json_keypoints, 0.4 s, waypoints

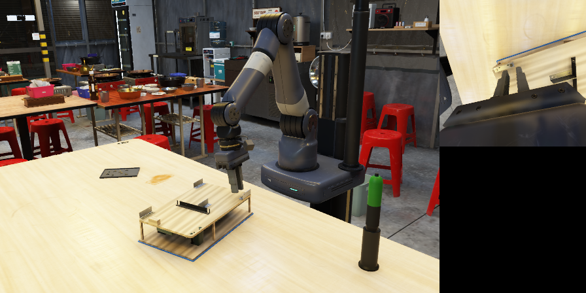R 446 99 862, -4 15 -99, 96 27 0, 18. Base. Camera 1184 949 1332, -60 -75 -29, -78 63 -3
{"arm": {"points": [451.4, 80.0, 980.6, 428.3, 93.5, 862.1, 464.4, 103.6, 862.1]}, "base": [0.0, 0.0, 0.000]}

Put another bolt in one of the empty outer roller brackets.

{"arm": {"points": [447.8, 21.7, 988.5, 436.4, 44.0, 869.6, 473.4, 38.1, 870.9]}, "base": [0.0, 0.2, 0.000]}
